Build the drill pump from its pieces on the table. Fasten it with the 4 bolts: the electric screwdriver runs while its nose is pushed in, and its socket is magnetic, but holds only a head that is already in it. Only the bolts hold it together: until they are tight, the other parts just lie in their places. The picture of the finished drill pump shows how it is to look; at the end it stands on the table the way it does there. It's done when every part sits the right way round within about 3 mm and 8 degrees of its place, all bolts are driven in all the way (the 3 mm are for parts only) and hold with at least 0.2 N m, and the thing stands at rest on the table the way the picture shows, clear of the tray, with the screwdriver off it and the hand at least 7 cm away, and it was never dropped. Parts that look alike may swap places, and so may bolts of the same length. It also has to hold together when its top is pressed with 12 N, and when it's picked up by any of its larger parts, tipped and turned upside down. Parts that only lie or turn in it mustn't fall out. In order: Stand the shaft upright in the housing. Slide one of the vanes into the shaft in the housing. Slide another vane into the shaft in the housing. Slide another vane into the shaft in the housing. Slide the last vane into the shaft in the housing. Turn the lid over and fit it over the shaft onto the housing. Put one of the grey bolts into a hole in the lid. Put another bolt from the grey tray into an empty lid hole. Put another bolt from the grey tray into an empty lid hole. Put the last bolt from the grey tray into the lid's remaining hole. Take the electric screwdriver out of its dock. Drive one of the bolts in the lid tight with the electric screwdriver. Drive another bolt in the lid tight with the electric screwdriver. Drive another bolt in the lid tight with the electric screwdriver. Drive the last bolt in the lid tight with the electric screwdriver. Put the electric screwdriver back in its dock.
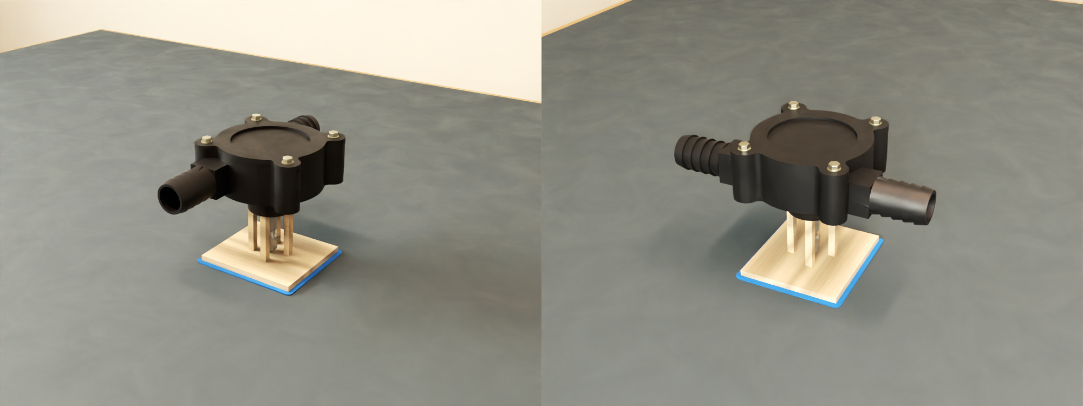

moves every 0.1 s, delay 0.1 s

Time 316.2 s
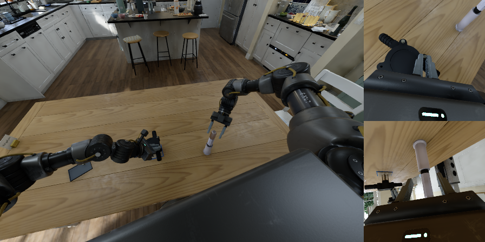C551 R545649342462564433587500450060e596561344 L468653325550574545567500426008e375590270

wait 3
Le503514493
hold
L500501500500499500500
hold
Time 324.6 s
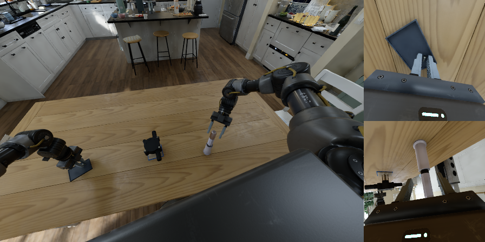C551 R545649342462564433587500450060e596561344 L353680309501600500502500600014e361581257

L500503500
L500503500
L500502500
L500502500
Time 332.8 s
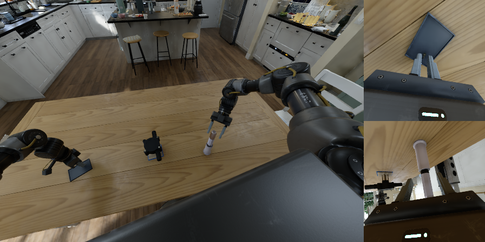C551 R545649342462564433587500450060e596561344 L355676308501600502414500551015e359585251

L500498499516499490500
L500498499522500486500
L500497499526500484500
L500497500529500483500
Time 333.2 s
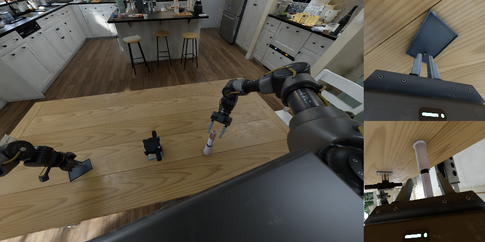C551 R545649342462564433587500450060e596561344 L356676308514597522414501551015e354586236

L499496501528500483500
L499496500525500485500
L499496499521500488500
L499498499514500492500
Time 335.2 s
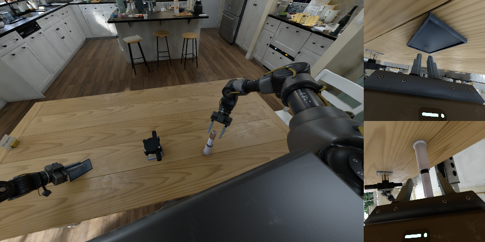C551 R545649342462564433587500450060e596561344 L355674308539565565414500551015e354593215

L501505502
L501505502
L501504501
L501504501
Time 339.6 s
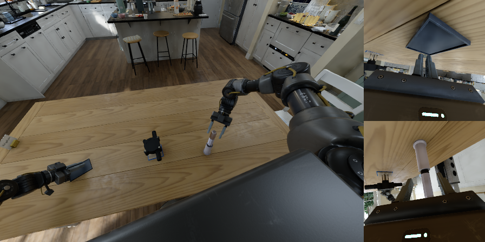C551 R545649342462564433587500450060e596561344 L356673309539565565415499553008e353592214

L518487506506517514500
L526490509509524520500
L532490510511530524500
L536489510512534526500
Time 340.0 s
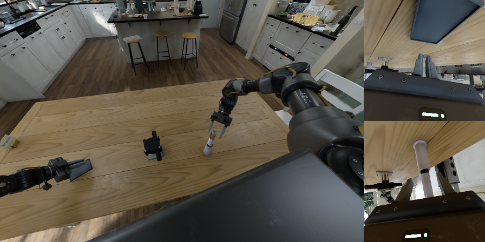C551 R545649342462564433587500450060e596561344 L363668311541568561430480569008e352590215

L538488511513537527500
L538487512514538526500
L539487512515539525500
L539488512515540524500
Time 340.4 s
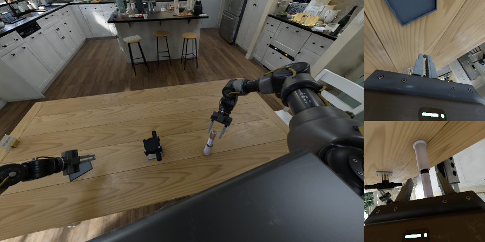C551 R545649342462564433587500450060e596561344 L378664315543573553484449584008e351586222

L539488512515541523500
L540487512515541522500
L540487512515541521500
L539487511515542519500
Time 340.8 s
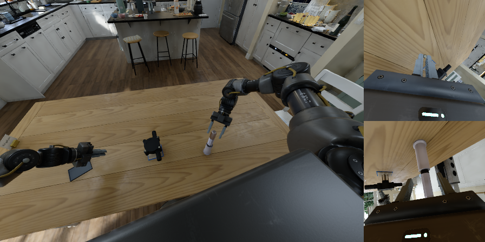C551 R545649342462564433587500450060e596561344 L394659320546578543547438562008e352584233

L538488511516542518500e508488536
L538488511516543517500
L538488512516543516500
L539488512516543514500
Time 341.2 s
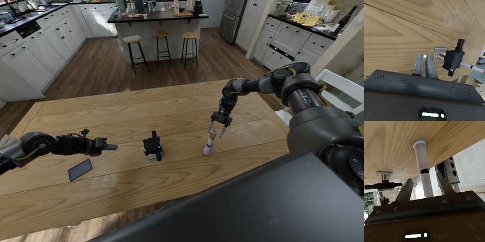C551 R545649342462564433587500450060e596561344 L409654325547582533585448508008e355579247

L540488511516543513500
L540488510516544512500
L539488511517545511500
L537488510516543509500
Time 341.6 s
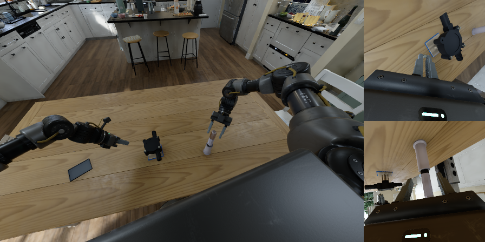C551 R545649342462564433587500450060e596561344 L426649330548585522578470446008e362575263

L534488510515540508500
L529490508512534506500
L522495506510526504500
L514504504507517502500
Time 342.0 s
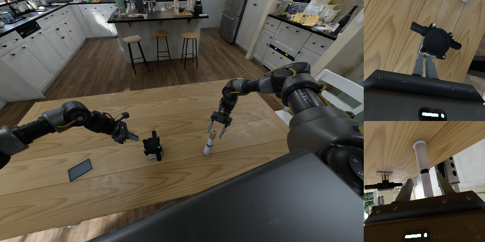C551 R545649342462564433587500450060e596561344 L439645334548587513538492408008e371569276

L508511503504510501500
L503514501
L500512500
hold
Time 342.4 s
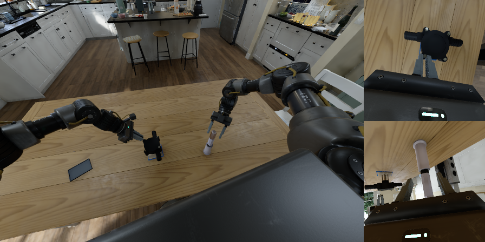C551 R545649342462564433587500450060e596561344 L443648336548587510521499402008e376569280

hold
hold
hold
L500500500
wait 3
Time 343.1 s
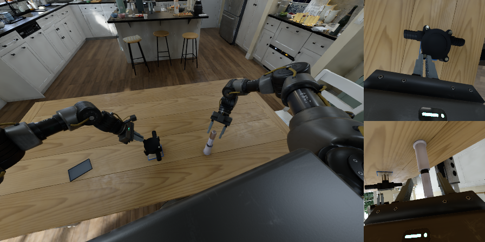C551 R545649342462564433587500450060e596561344 L443650335548587510522499402008e376570280

hold
L500500500500501500500
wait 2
L500501500
L500503501
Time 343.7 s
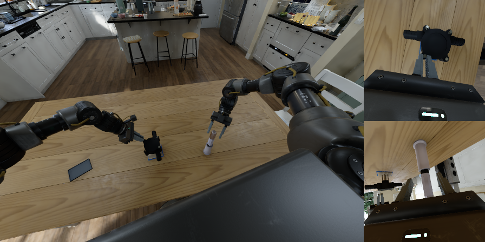C551 R545649342462564433587500450060e596561344 L443650336548587510521499402008e376570280

L501505501
L501504500501500500500
L500503499
L499503499
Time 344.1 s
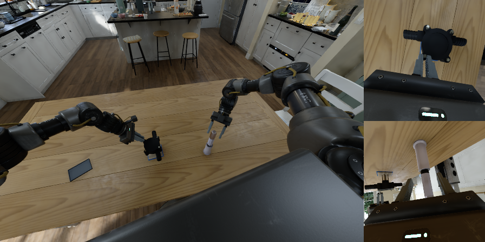C551 R545649342462564433587500450060e596560344 L444651336548587510521500402008e377571280

L500503500
L500503500
L500503500
L500503500
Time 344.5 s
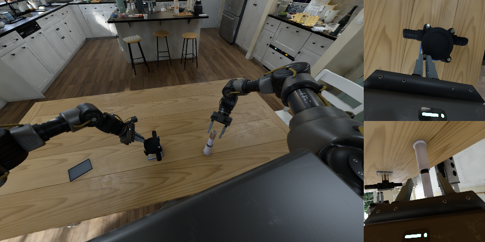C551 R545649342462564433587500450060e596561344 L443653336548587510521500402008e377572280

L500500500
hold
hold
hold
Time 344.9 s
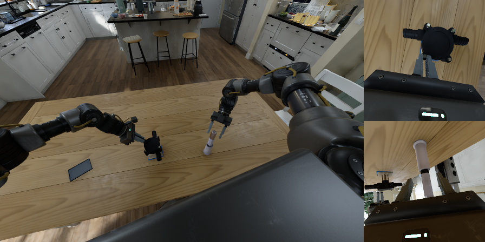C551 R545649342462564433587500450060e596561344 L444653336548587510521500402008e377572280

hold
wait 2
L500500500
L500501500
hold
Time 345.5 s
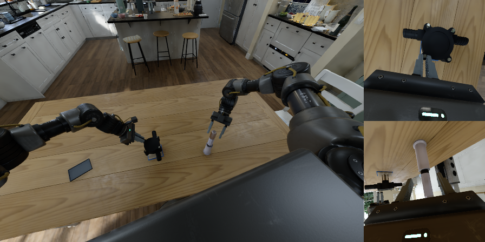C551 R545649342462564433587500450060e596561344 L443653336548587510521500402008e377572280

L500502500
L500502499
L500502499
L500502500
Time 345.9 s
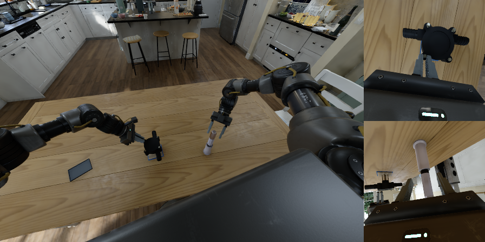C551 R545649342462564433587500450060e596561344 L443653336548587510521500402008e377572280

hold
L500502501
L500502500
hold
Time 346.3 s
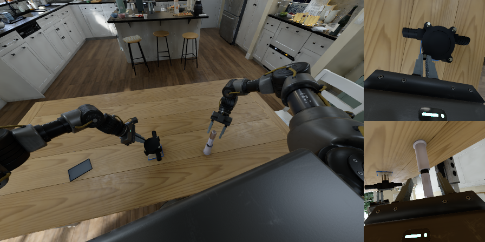C551 R545649342462564433587500450060e596561344 L443654336548587510521500402008e377573280

hold
hold
hold
hold
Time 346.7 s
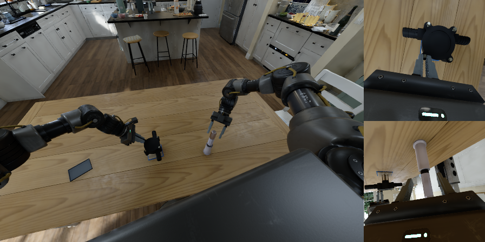C551 R545649342462564433587500450060e596561344 L443654336548587511521500402008e377573280

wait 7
L500501500500500500514
L500501500500500500506
hold
hold
hold
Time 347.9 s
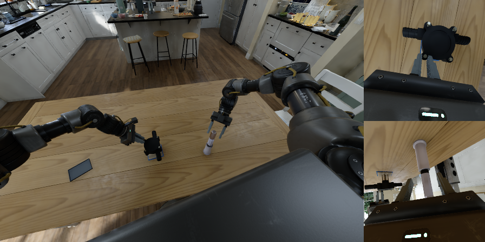C551 R545649342462564433587500450060e596561344 L443654336548587511521500402014e377573280

L497496499
L492492498
L488489498
L488489497
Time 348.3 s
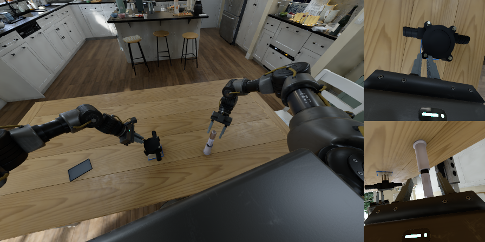C551 R545649342462564433587500450060e596560344 L442653335548587511521500402014e376572279

L492492497
hold
L500499500
hold
